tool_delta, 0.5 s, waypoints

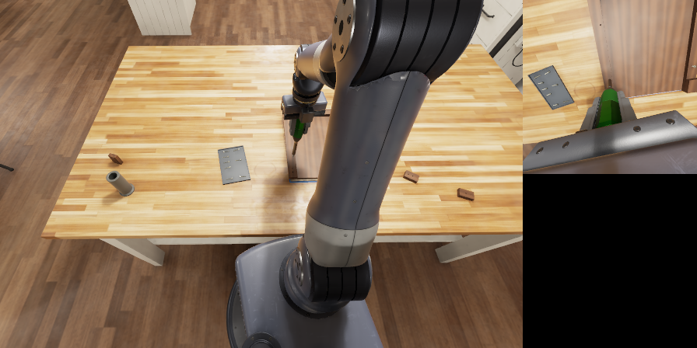R 112 555 487, 0 100 0, 99 0 16, 30. Base. Camera 1480, 0 86 51, 100 0 0

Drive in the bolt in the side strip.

R499499505500500500470
